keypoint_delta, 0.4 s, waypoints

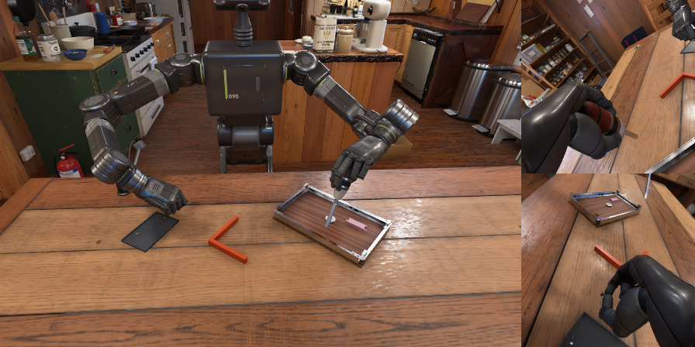R -253 578 707, 9 94 32, 97 -2 -22, 0, tips 18 39 106, 19 51 108, 7 45 62, -10 43 56, -22 42 51. L 204 434 624, -31 92 -24, 71 39 58, 28, tips 15 -24 124, 24 -66 125, 7 -68 125, -10 -43 56, -22 -41 51. Base. Camera 658, 0 54 84, 100 0 0

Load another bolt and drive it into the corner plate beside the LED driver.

R490499493542487519538485509t502514490i503486489m500500500r500500500l500500500 L414481529481493492503503512t502469489i497515495m500514494r500500500l500500500 B500501500
